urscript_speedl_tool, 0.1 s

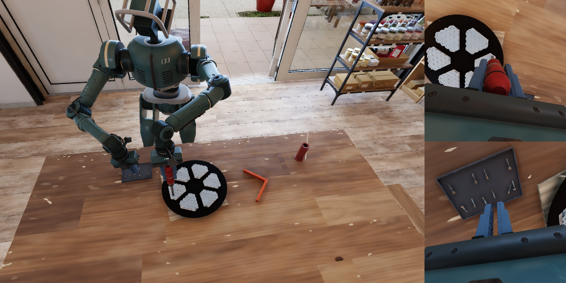R -337 923 611, 21 98 5, 97 -21 10, 9. L -137 761 480, 5 97 -25, -98 0 -21, 30. Base. Camera 983, 3 75 66, 100 -4 0

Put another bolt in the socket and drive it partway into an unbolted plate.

speedl(in_tool([-0.009, -0.036, 0.048, 0.58, -0.03, -0.63]), a=5) # right
rq_move(233) # right
speedl(in_tool([0.000, 0.000, 0.000, 0.00, 0.00, 0.00]), a=5) # left
rq_move(255) # left
set_base([0.000, 0.000, 0.00])
